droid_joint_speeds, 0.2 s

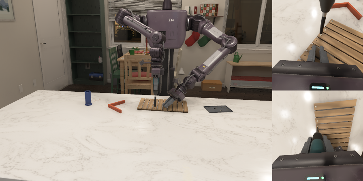R joints 98 10 -119 79 -64 13 71, 517 -36 913, 0 0 -100, -100 0 0, 33. L joints 57 42 -108 91 0 -4 -119, 491 25 789, 39 -67 -63, -87 -50 0, 12. Torso joints 780. Base. Camera 1741 42 1273, -94 -15 -30, -16 99 0

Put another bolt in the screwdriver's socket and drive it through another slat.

[0.20, 0.07, 0.13, 0.11, -0.18, 0.12, 0.00, 1.00, 0.03, 0.03, 0.01, 0.05, -0.02, -0.02, 0.01, 0.89, 0.000, 0.000, 0.000, 0.00]
